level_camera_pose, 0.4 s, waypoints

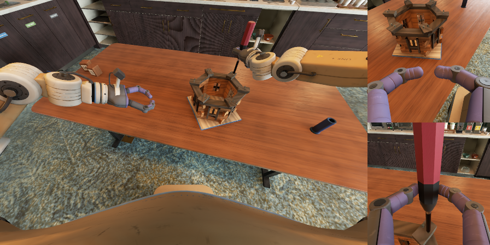R 279 280 613, 6 21 98, 100 3 -7, 23, tips 0 -20 146, 0 19 146. L -112 324 327, 79 50 36, 41 0 -91, 15, tips 0 16 130, 0 -15 130. Base. Head 0 55. Camera 592, 0 82 57, 100 0 0
R570570403506521598600503493023t500500500i500500500 L472581332579550536541500409015t500500500i500500500 B500500500 E500500

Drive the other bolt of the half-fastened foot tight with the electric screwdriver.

R567565406507520598600502493008t500526488i500463478
